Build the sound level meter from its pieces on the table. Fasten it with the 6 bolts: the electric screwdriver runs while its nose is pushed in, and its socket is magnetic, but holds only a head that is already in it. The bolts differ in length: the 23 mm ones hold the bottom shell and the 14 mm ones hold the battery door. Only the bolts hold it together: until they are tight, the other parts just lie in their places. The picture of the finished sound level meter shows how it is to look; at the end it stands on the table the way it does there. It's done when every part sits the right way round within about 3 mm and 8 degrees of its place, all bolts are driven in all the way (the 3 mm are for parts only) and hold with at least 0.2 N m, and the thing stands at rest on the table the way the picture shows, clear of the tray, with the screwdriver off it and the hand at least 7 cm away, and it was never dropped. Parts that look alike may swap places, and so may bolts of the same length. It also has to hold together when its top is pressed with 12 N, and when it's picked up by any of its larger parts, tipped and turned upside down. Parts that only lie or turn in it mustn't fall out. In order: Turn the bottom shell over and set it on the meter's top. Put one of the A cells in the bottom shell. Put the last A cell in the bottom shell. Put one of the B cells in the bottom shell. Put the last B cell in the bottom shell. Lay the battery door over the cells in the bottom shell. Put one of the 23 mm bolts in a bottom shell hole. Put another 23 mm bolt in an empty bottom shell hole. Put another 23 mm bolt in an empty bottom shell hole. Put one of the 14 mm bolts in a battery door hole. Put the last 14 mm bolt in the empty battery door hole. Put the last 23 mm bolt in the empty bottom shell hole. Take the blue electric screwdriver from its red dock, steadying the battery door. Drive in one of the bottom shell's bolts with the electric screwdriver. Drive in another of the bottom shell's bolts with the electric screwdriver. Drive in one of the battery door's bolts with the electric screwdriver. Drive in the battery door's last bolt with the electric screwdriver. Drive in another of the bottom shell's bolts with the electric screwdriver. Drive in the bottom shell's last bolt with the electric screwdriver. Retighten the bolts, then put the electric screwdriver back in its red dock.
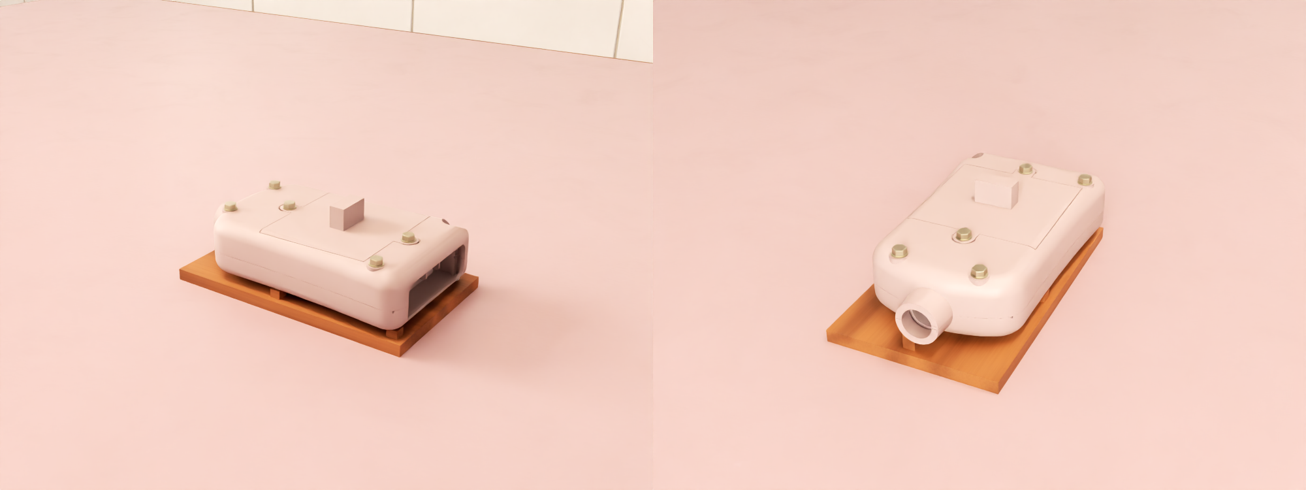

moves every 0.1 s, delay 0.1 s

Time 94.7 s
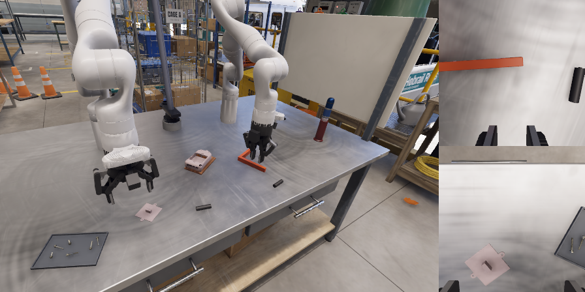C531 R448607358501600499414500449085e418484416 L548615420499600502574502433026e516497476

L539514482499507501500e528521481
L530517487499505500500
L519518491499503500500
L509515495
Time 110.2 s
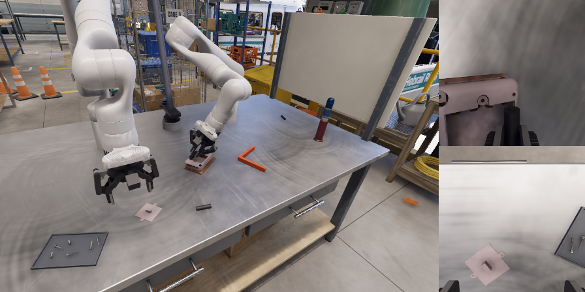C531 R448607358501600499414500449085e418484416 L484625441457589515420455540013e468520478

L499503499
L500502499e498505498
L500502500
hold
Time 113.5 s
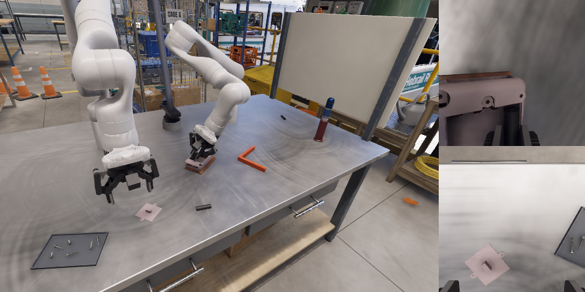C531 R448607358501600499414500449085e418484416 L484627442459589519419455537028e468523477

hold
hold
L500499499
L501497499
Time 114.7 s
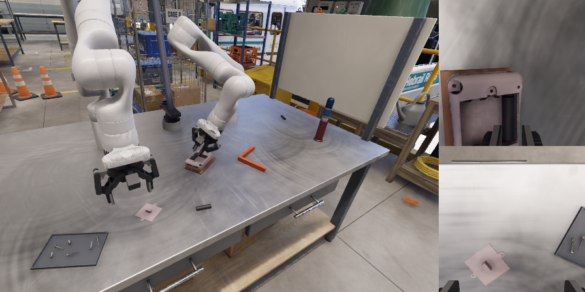C531 R448607358501600499414500449085e418484416 L487621441459589519419455538018e470520477

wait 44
L500500500500500500508
L502497501500501500500
L506494502500503499500
L515491506499506499500e504496500
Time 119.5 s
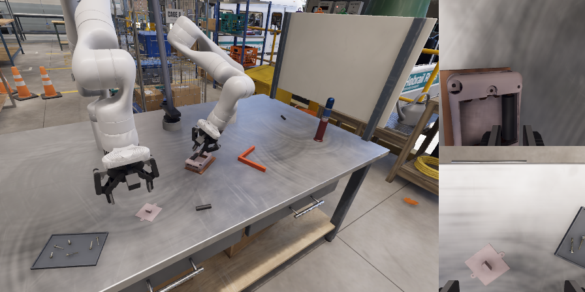C531 R448607358501600499414500449085e418484416 L487620441459589520419454538027e470519477

L525491512499509498500
L535491518499513498500
L539492523499516497500e511492498
L541493525499518497500
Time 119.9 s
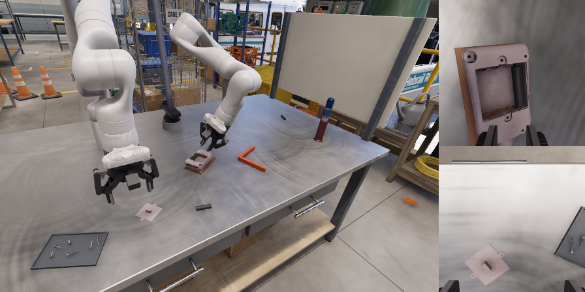C531 R448607358501600499414500449085e418484416 L497617446464590523424457549026e474516477

L540493525498518497500
L541493525498518497500e508489503
L541494526498519497500
L540496527497519497500
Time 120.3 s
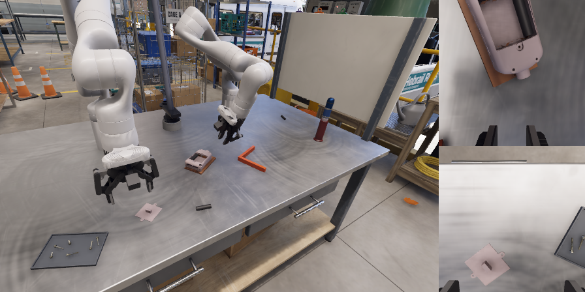C531 R448607358501600499414500449085e418484416 L517613457476593529440462571026e479511477

L539497528497518497500e507488506
L538498528498518497500
L538500528498519497500
L537501529497519497500
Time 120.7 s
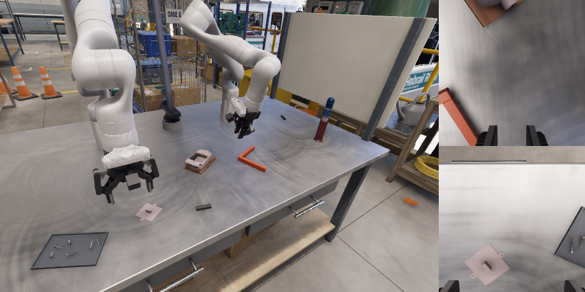C531 R448607358501600499414500449085e418484416 L534612469486594530461467586026e484505479

L536501531497519498500e510484509
L536501532496518498500
L535502533496518498500
L533501533497519498500
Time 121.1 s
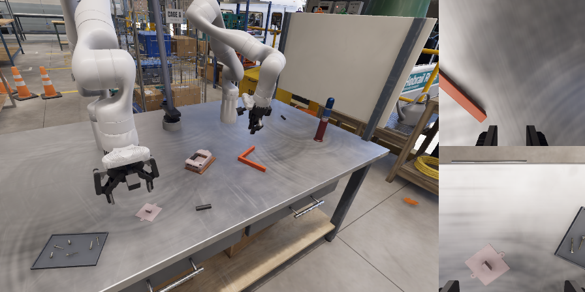C531 R448607358501600499414500449085e418484416 L548613480494596528482472594026e489499482

L531499534497519499500e518479514
L530499534496518499500e524475519
L530499535496517499500e536466529
L530500535497518499500e547462538
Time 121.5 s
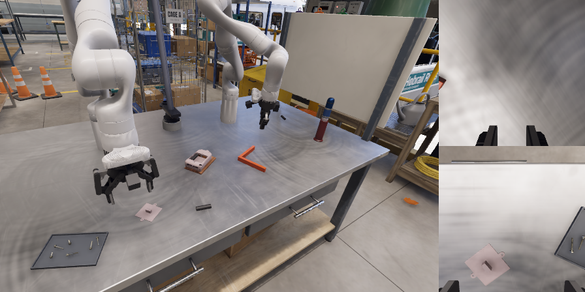C531 R448607358501600499414500449085e418484416 L563613496502598522512478597026e504485491

L531500535497518499500e552464543
L529500534497518500500e550470544
L527500532496517500500e545477543
L524501530496515500500e538483539
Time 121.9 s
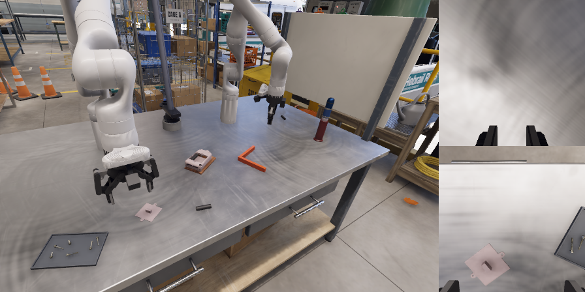C531 R448607358501600499414500449085e418484416 L576613511506598516537483591026e526472508

L521501527497514500500e533488534
L519502525498513501500e530491531
L518503525498512501500e528494529
L517503525498512501500e525496527
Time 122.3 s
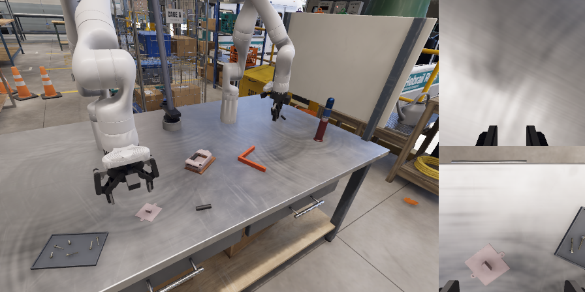C531 R448607358501600499414500449085e418484416 L585614522507599511555487582026e540469521

L517502524498511501500e523497527
L516502524498511501500e522498528
L516502526498511501500
L515502527498511501500e519499529
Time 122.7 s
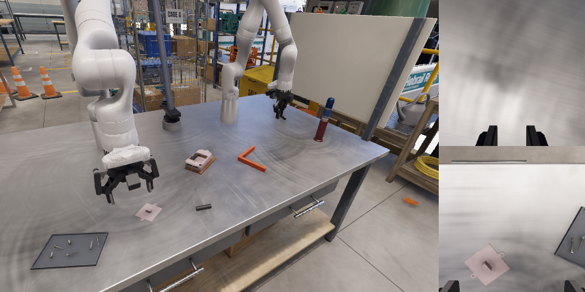C531 R448607358501600499414500449085e418484416 L592616533507600507569490572026e550468532

L515502527498511501500e519500532
L514503527498511502500e518501533
L513503528498511502500e518503532
L512504529499511502500e516503533
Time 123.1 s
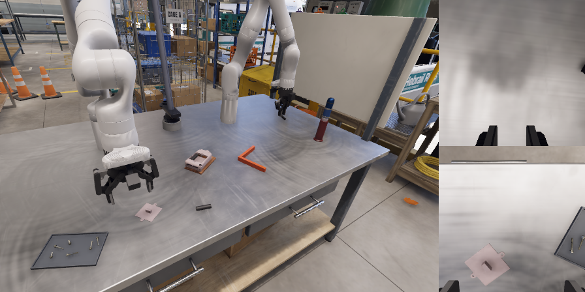C531 R448607358501600499414500449085e418484416 L599617544505600503580494559026e558468546

L513505530499512502500e516505536
L512507531498513502500e517507539
L513508534498513502500e516509540
L514508536499513503500
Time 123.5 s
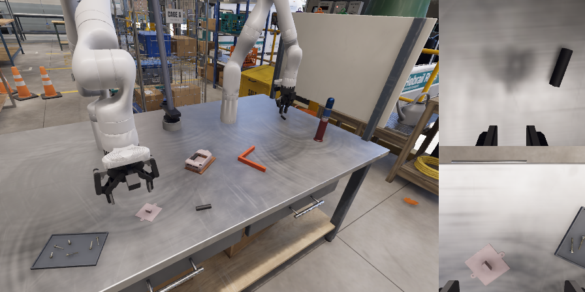C531 R448607358501600499414500449085e418484416 L604619557502600501590498543026e566471561

L514508535499513503500
L511509528499510502500
L508510520499507501500
L504510512500504501500
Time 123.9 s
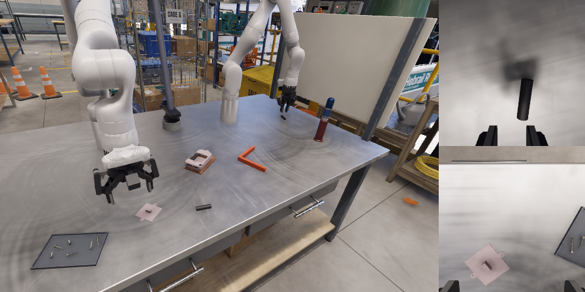C531 R448607358501600499414500449085e418484416 L610622569499600499596501528026e571475571

L502508507500502500500
hold
hold
hold
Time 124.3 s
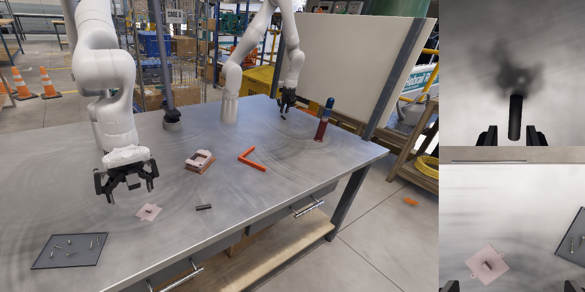C531 R448607358501600499414500449085e418484416 L611626573498600499597502524026e574477574

L500500500
hold
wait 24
L501502500500501500500
L502505501500503500500
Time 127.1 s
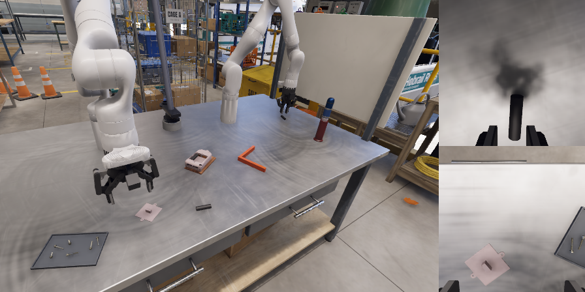C531 R448607358501600499414500449085e418484416 L611626572499600499597502524026e574477574

L502509501500504500500
L502512501500503500500
L501512501500502500500
L501510500
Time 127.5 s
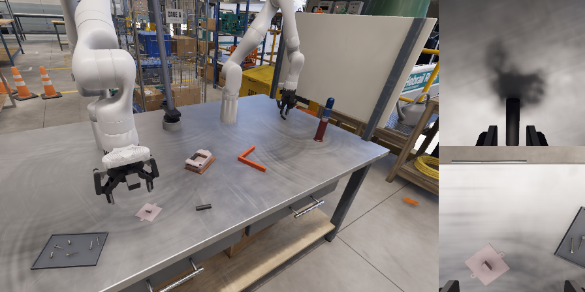C531 R448607358501600499414500449085e418484416 L612630573498600499598502519026e578480575

L500508500
L500506500
L500504500
hold
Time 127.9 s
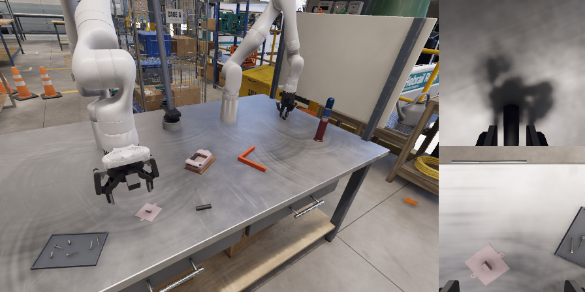C531 R448607358501600499414500449085e418484416 L612633573498600499598502519026e580481576

hold
L500499500500500500481
hold
hold
hold
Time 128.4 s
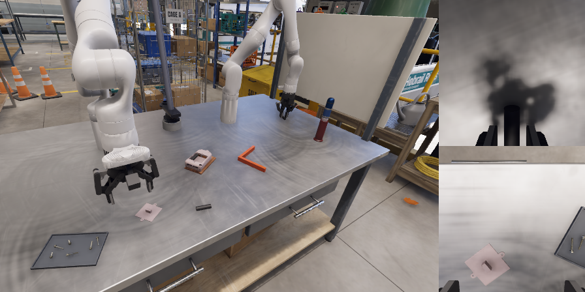C531 R448607358501600499414500449085e418484416 L612633573498600499598502519024e581482576

hold
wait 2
L500498500
L500496500
L501492500
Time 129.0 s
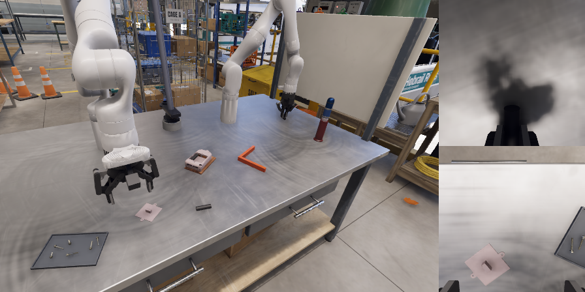C531 R448607358501600499414500449085e418484416 L612633573499600499598502519012e580481575

L500489500
L500489500
L500492500
L500496500
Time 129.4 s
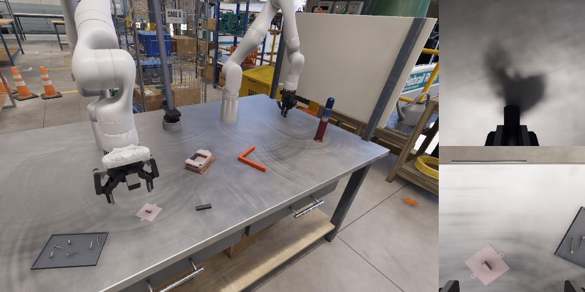C531 R448607358501600499414500449085e418484416 L612629573499600499598502519012e577479575

hold
hold
L500500500
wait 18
L500499500
L499495499500501500500
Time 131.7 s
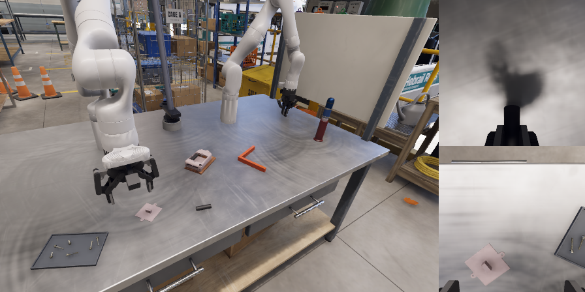C531 R448607358501600499414500449085e418484416 L612628573498600499598502519012e576478575

L497490496500503500500
L493488491500507501500
L488488486500511502500
L485487481500514502500
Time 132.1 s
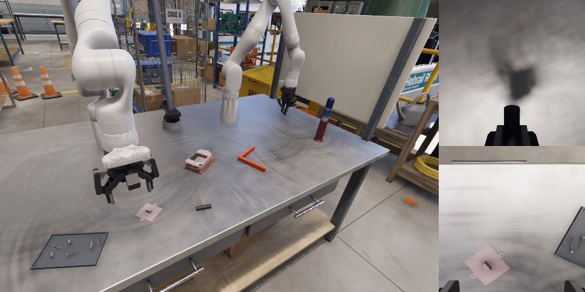C531 R448607358501600499414500449085e418484416 L610624570497600499599503511012e572476574

L482488478500516502500
L479490477500518503500
L479492478500518503500
L479493478500518503500
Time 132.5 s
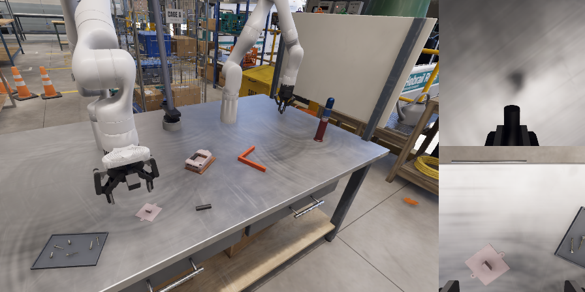C531 R448607358501600499414500449085e418484416 L602619561494600500599506487012e566472570

L479493477500518503500
L479495477500519503500
L480496477500519502500
L480497477500518502500
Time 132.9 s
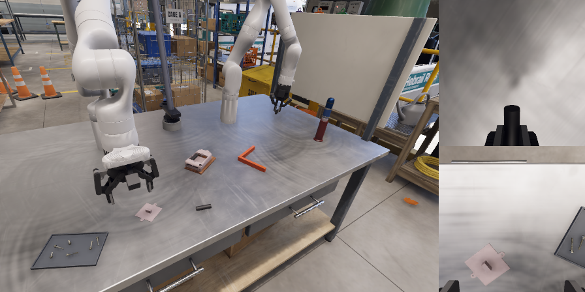C531 R448607358501600499414500449085e418484416 L592616551491600503591509460012e562470566

L480497477501518503500
L480497477501518503500
L479497477501518503500
L479498476501518502500
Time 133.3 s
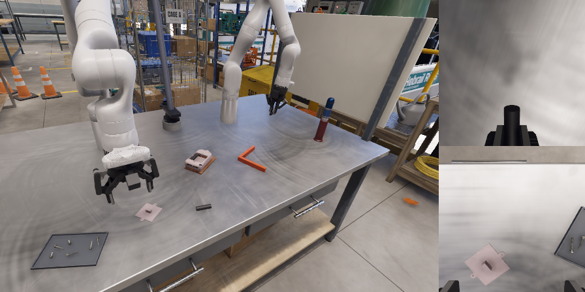C531 R448607358501600499414500449085e418484416 L582615540489599508574514435012e559468561

L481498477501518502500
L481497478502519502500
L480497479502519502500
L479498478502518502500
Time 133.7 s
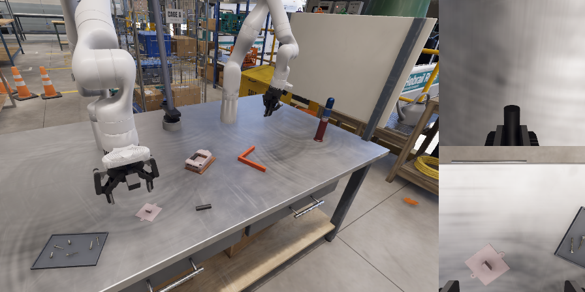C531 R448607358501600499414500449085e418484416 L574614531489598514553517417012e558468555

L479499477501518502500
L479499476501518501500
L478499477502518501500
L479500477502518501500
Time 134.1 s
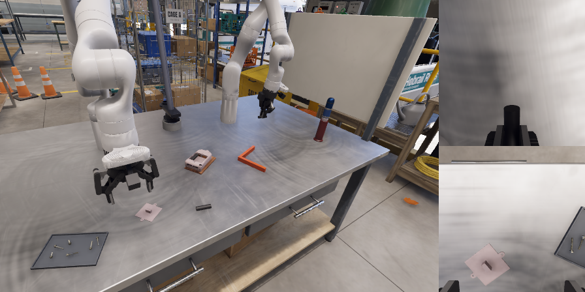C531 R448607358501600499414500449085e418484416 L564613521492598519528520406012e559468548

L480500476502518502500
L480500476502518502500
L481499477502519501500
L480499478502519500500
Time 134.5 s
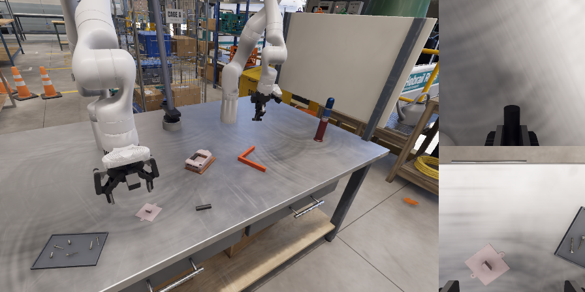C531 R448607358501600499414500449085e418484416 L555613511496597524501524403012e561470538

L479498476502518500500
L480499476503518500500
L481500475503518500500
L481501477502518500500
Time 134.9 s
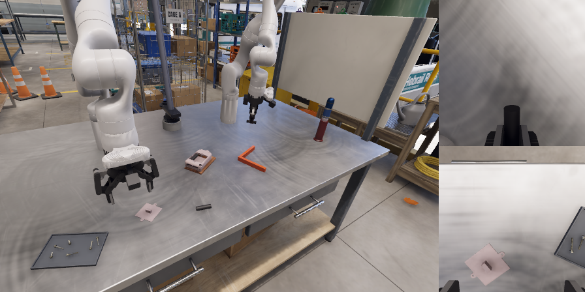C531 R448607358501600499414500449085e418484416 L546612501504596528475528407012e562474525

L481501478502519499500
L480501478502519499500
L479501478502518499500
L480502478502518499500e495513468
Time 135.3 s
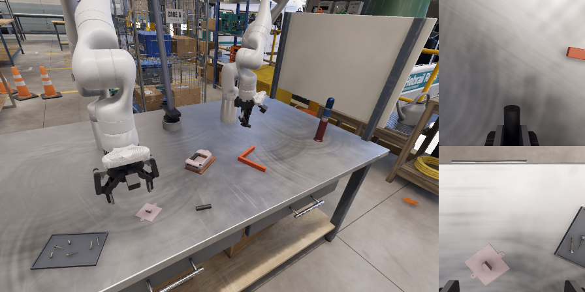C531 R448607358501600499414500449085e418484416 L538613492512595528451531418012e560478512

L480502477502518499500
L481502477502518498500
L481501477502519498500
L482500478502519498500
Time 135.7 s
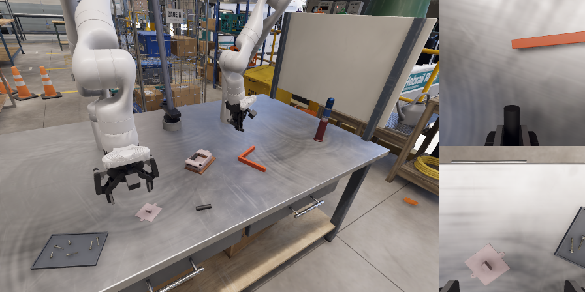C531 R448607358501600499414500449085e418484416 L529614482522594527431534436012e555484499

L481500478501518498500
L481500476501518498500
L481500475501519498500
L480500475501518498500
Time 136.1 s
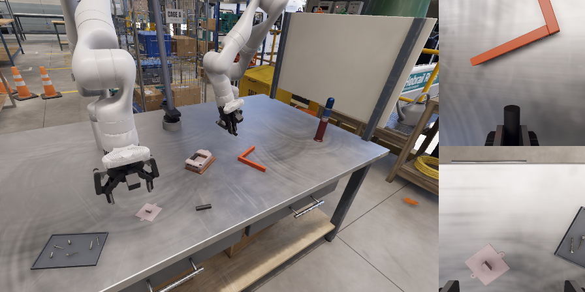C531 R448607358501600499414500449085e418484416 L522613473530593522419537454012e550487491

L480501475501518498500
L481502476501519498500
L481503477500519497500
L481504477500518497500
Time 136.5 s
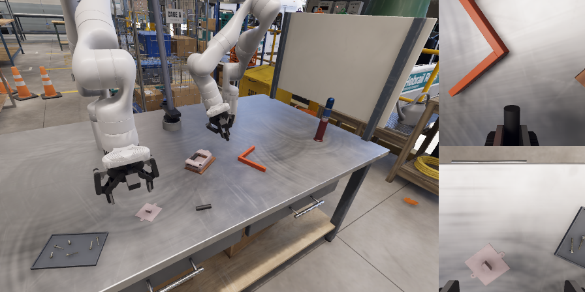C531 R448607358501600499414500449085e418484416 L512614462539591513410540482012e539494480

L482504476500518497500
L483504476500519498500
L480504476500519498500
L480505476500518497500
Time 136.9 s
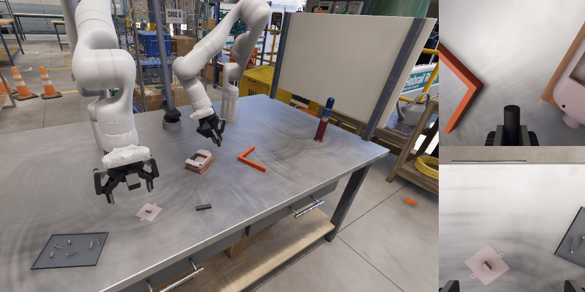C531 R448607358501600499414500449085e418484416 L505616453543590504410543505012e533498476

L479507476499518497500
L481508477499518498500
L481507478499518498500
L484508481499515498500
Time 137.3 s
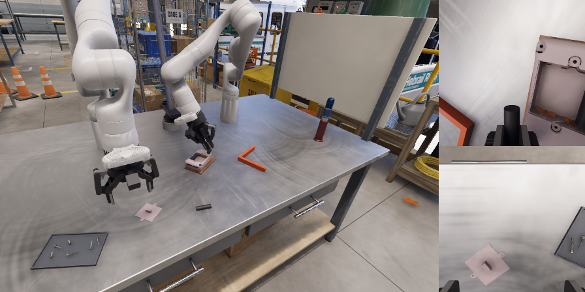C531 R448607358501600499414500449085e418484416 L495619442546588490417547531012e522504470

L486510486499511499500
L491510490499507500500e495510493
L495509495499505500500
L498505498
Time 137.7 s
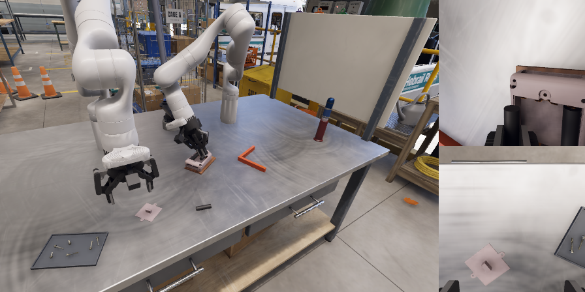C531 R448607358501600499414500449085e418484416 L491623438546587484422548540012e519508467

L499502500
hold
hold
hold
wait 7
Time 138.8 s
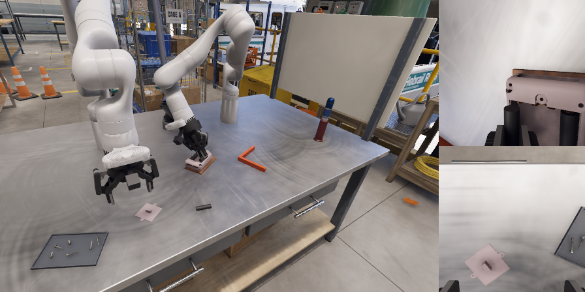C531 R448607358501600499414500449085e418484416 L491624438545587483422548540012e519508467

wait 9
L500501500
L499503501
L499505502501500500500
L499505501
L500503500
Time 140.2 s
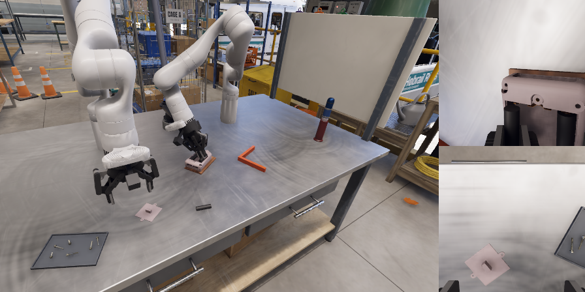C531 R448607358501600499414500449085e418484416 L490625438545588484422548541012e518509466

L500502500
L500501500
L500501499
L499500499499500500500
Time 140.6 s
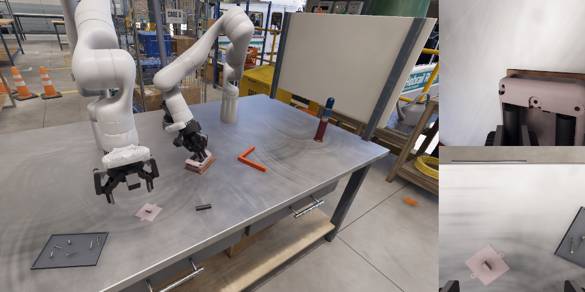C531 R448607358501600499414500449085e418484416 L490626438545588484422548541012e518510466

L499501499498500501500
L499501499496501502500
L501501499496500502500
L500501500496500502500
